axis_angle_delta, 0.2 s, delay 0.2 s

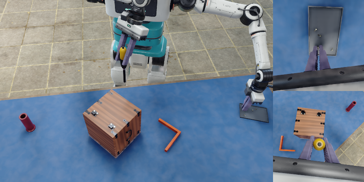R 449 -5 389, 39 -25 -89, -53 -85 0, 30. L 316 641 15, 0 -1 -100, 99 13 0, 6. Base. Camera 1166 181 1091, -62 -11 -78, -17 98 1

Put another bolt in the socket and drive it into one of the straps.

right position: 0.0 0.0 0.1; gripper: 0.0
left position: 0.0 1.6 0.3; rotation: -0.83 -0.41 0.37 0.1; gripper: 0.5
base: 0.0 0.0 0.0
